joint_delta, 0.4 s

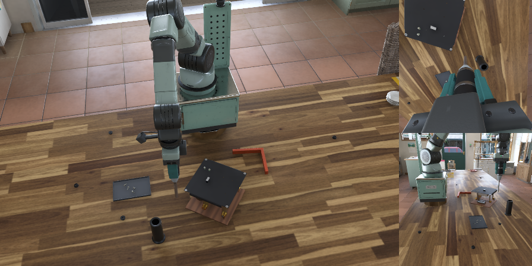R joints 35 33 23 95 -15 54 -89, 481 -192 286, 1 0 -100, 99 -14 1, 37. Camera 1272 -223 1213, -71 11 -70, 18 98 -3

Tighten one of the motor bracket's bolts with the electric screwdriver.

R461370500687546433651464
